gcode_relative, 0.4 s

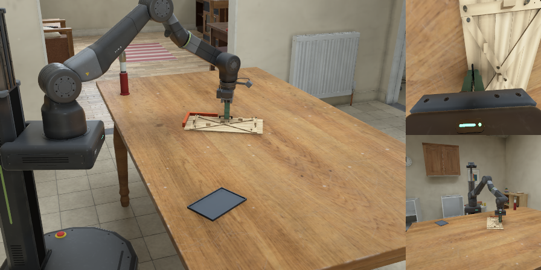R 652 284 783, -1 1 -100, -16 -99 -1, 4. Base. Camera 490 -1420 1420, 3 92 -39, 100 -3 0

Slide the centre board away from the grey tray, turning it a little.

G91 G1 X-3.7 Y6.8 Z0.1 A0.0 B0.2 C-0.4 S0.2
